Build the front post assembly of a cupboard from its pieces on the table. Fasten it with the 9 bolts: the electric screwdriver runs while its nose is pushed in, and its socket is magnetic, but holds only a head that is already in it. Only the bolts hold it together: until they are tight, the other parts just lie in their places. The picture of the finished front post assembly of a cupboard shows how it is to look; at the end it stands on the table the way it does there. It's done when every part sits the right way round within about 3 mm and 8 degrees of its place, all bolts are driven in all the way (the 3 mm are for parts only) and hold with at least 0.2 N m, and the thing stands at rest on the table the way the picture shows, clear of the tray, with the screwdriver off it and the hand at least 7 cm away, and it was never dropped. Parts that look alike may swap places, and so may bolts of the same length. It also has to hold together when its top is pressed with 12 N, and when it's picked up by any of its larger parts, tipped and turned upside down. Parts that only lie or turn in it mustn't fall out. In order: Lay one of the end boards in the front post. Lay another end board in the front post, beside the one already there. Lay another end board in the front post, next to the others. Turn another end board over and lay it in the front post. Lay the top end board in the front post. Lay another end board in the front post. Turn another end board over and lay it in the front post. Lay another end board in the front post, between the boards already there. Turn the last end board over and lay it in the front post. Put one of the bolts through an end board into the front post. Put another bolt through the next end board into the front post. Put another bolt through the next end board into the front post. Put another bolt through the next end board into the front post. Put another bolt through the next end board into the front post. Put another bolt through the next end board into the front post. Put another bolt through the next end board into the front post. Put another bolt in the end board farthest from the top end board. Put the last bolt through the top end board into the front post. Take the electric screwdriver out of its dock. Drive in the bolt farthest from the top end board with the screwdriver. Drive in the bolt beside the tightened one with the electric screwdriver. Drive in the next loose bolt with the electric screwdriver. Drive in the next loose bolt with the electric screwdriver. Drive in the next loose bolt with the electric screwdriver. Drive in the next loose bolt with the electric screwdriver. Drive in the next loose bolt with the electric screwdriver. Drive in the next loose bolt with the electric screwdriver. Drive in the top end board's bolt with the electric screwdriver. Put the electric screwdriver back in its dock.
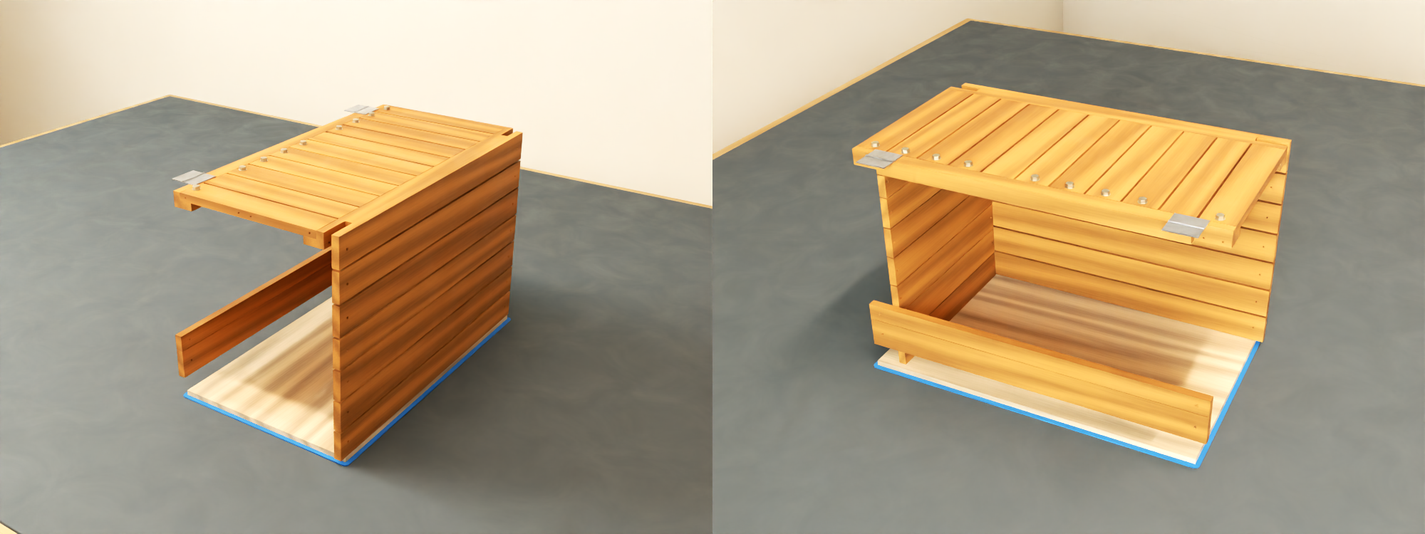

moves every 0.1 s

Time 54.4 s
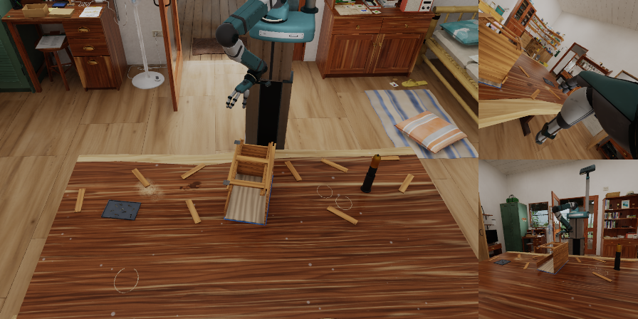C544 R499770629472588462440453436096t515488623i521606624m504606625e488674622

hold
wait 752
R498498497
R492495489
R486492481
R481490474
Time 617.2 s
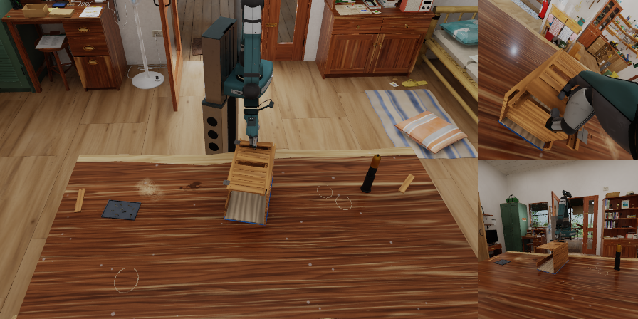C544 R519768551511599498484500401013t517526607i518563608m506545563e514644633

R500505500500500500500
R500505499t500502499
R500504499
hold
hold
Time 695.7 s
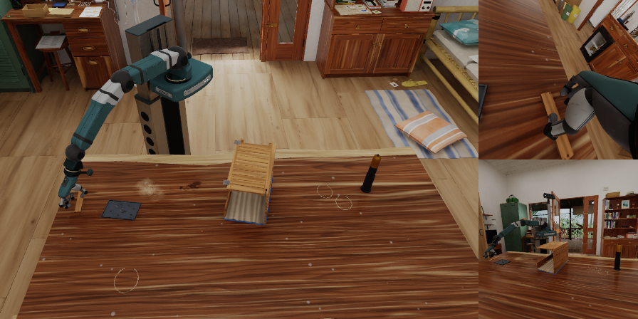C544 R325814508518598504431515429029t516516607i516577608m506544574e376714593

R501515499
R500512499
R502510500
R512505501500499500500
R521500502500497500500
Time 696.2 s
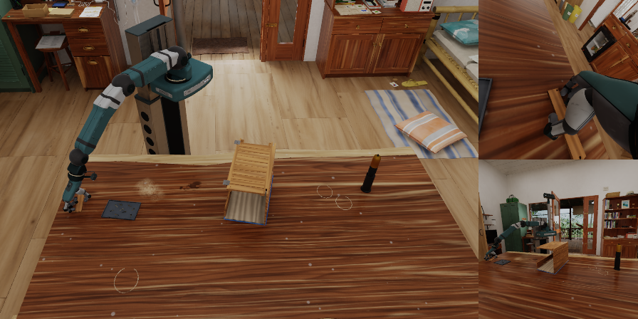C544 R328819508518598504432515428029t516516607i516577608m506544574e377718592

R527498505500497500500
R529500507500497500500
R527500509500497500500
R521500508499498500500
R512500503497501500500
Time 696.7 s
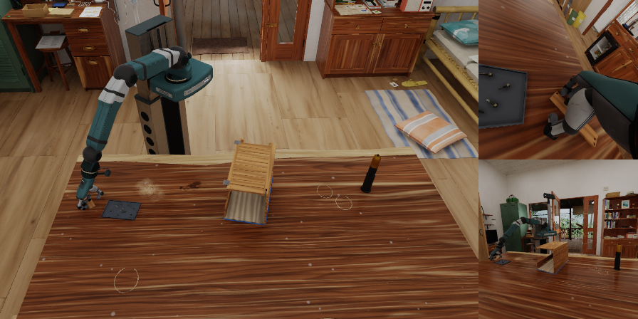C544 R341819511517598503435513425029t516516607i516578608m506544574e381706591

R504501498494504500500
R500502495492506500500
R500502495492506500500
R500501496492506500500
R500501496492505500500
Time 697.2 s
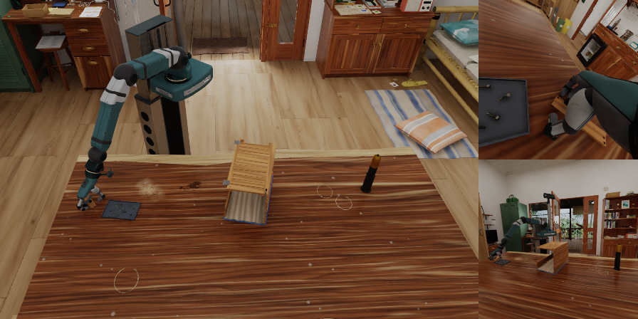C544 R341820509516598487428503431029t516516607i516577608m506544574e382705591

R500504496494504500500
R500506498496503500500
hold
hold
R500502500
hold
hold
hold
hold
R500502500500500500500
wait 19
